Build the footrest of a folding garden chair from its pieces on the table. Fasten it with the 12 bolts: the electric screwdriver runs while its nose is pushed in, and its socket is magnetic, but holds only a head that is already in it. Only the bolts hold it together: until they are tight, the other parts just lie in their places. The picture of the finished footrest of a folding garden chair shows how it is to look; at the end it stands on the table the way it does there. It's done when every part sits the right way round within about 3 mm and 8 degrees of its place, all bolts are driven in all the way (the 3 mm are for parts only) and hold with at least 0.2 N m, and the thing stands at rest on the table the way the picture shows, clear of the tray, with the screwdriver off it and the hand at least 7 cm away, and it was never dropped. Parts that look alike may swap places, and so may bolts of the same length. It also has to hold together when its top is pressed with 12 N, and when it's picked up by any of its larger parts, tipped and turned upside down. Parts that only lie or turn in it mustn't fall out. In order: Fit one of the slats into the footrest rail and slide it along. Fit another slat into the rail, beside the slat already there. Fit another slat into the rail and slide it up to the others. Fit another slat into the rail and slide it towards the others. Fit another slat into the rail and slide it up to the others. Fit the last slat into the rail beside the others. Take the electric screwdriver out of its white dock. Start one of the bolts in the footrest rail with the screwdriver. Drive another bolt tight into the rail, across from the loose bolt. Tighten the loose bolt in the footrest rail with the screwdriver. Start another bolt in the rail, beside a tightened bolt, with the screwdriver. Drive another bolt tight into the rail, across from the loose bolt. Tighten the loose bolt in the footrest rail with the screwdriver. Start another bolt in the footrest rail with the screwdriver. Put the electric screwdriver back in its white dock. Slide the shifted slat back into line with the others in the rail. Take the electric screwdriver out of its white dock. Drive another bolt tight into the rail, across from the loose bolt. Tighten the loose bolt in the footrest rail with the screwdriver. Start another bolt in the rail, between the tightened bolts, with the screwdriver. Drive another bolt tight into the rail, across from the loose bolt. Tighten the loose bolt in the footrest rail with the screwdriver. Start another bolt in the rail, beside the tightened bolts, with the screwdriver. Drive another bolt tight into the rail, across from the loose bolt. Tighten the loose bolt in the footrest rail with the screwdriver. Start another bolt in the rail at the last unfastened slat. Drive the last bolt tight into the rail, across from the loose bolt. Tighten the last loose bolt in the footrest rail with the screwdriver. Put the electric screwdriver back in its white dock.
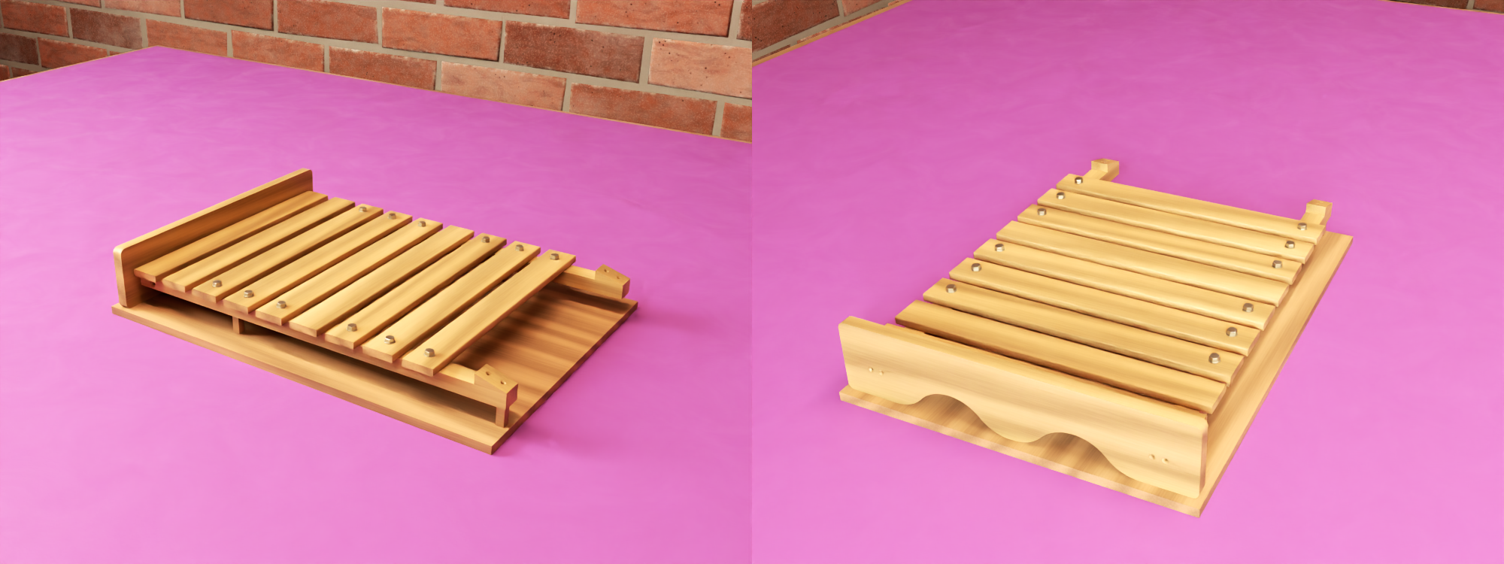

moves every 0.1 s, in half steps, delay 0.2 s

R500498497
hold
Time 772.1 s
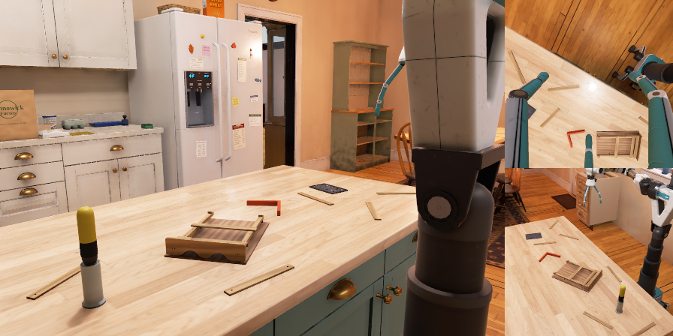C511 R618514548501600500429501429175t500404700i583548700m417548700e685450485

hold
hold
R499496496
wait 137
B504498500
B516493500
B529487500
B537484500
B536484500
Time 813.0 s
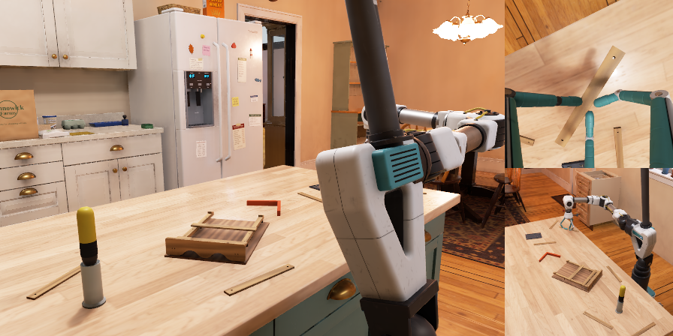C511 R606591593501600500401501514021t500481667i513509666m488509666e661524522

R456492485502462499500
R438492480502446499500
R424492476500434500500
R415492475500424500500
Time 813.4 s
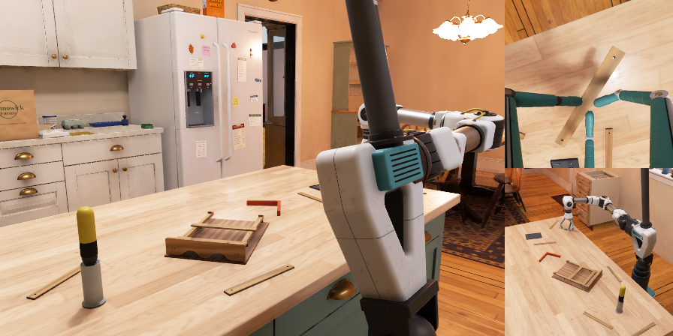C511 R600590592501600500400501496021t500481667i513509666m488509666e659526524

R417494474500420500500
R421494476501418502500
R427494476501420502500
R429494476498420501500
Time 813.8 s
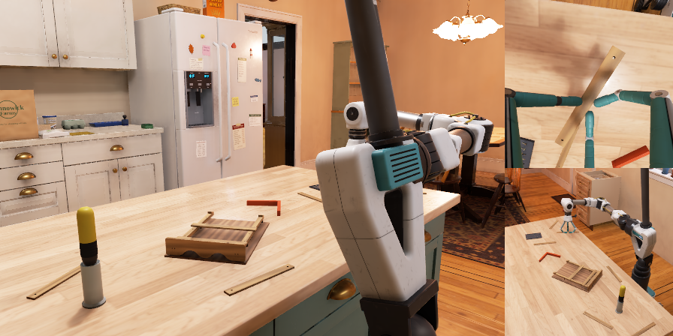C511 R586590588501600501412501452021t500481667i513509666m488509666e654529530

R429494476500420500500
R428494478500418500500
R428494478500418500500
R429496479500418500500
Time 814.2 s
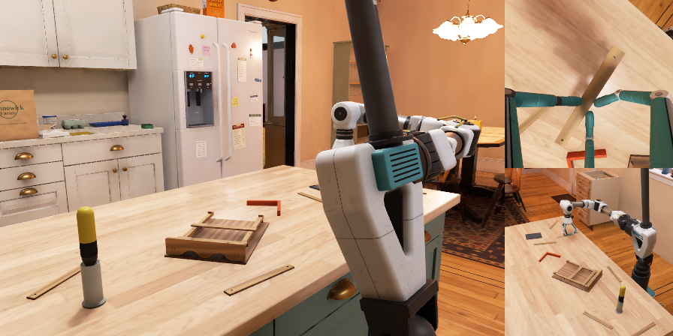C511 R574589584500600501443501418021t500481667i513509666m488509666e648533536

R429498479500418500500
R429500479501418502500
R431498478501418502500
R429498476500420500500e450518530
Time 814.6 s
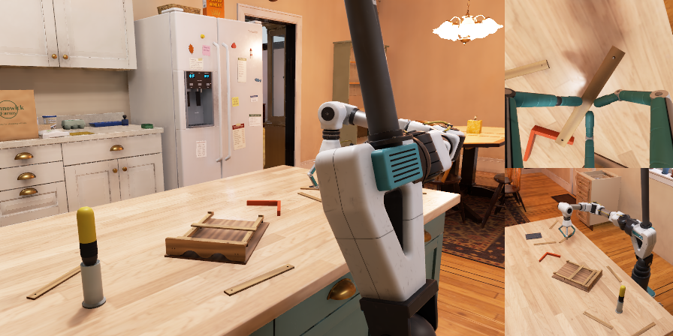C511 R562589581500600501488501401021t500481667i513509666m488509666e640537542

R428496478500420500500
R426496479500420500500
R428496478500418500500
R429496476500418500500
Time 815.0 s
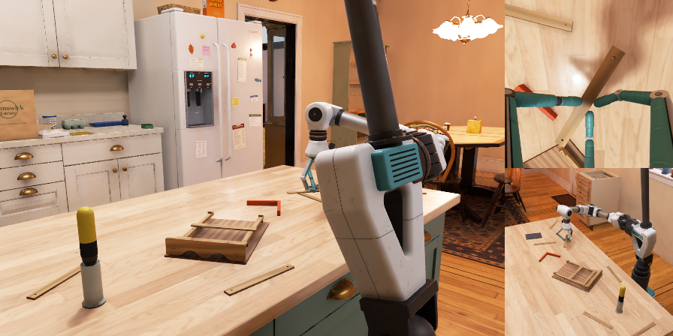C511 R550589578499600501535501406021t500481667i513509666m488509666e631540547

R429496476501418502500
R429496476501418502500
R429498476501418502500
R428496475500418500500e439502521
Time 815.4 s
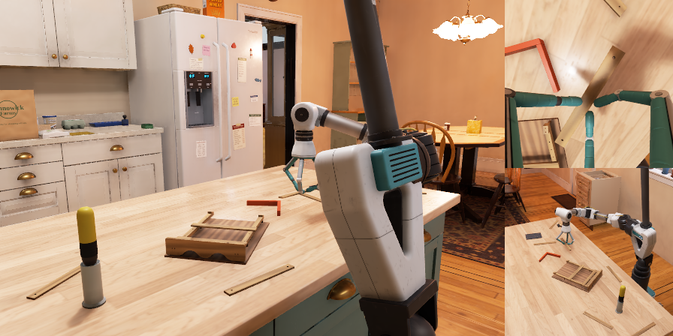C511 R540589575499600500570501429021t500481667i513509666m488509666e623542550

R428496478500418500500e440490520
R429496479500420500500
R429496479500420500500e442490516
R429496479500418503500e442484513
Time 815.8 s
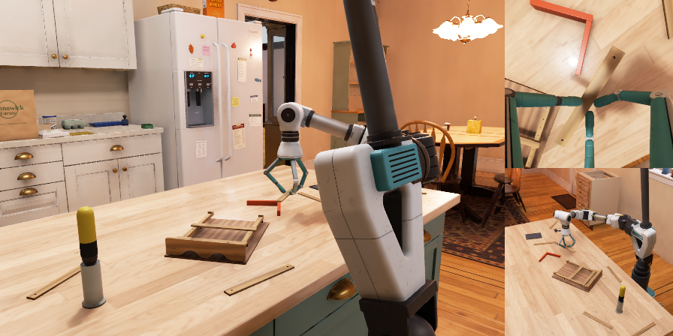C511 R528589572499600500595501469021t500481667i513509666m488509666e612543554

R428496478501418502500
R429494476501418502500
R431498475500418500500
R429500476500418500500e438486508
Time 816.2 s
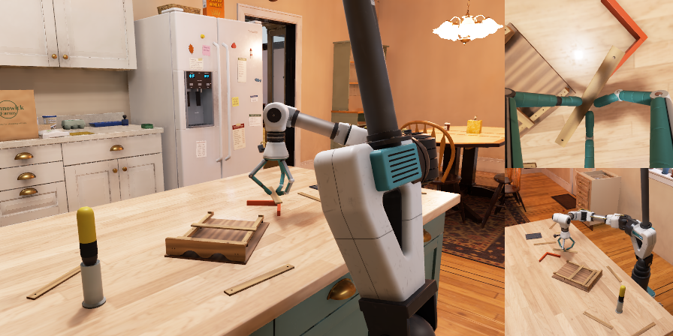C511 R516589568499600499599501517021t500481667i513509666m488509666e602540556

R431504478500418500500e441480506
R431502478501420502500
R429506476501422502500
R424514476501426502500
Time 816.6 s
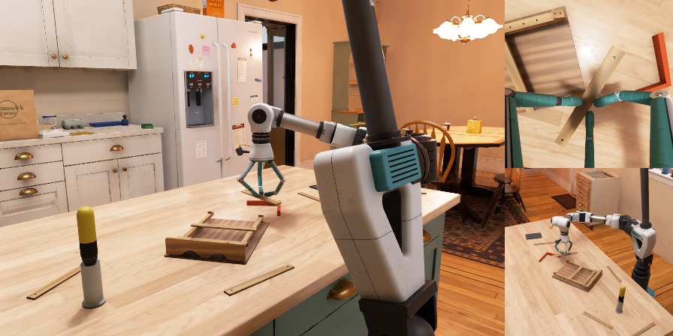C511 R503589565500600499576501565021t500481667i513509666m488509666e588537558

R418520476501430502500
R415526475500434500500
R427524476500446500500
R442520482500460500500
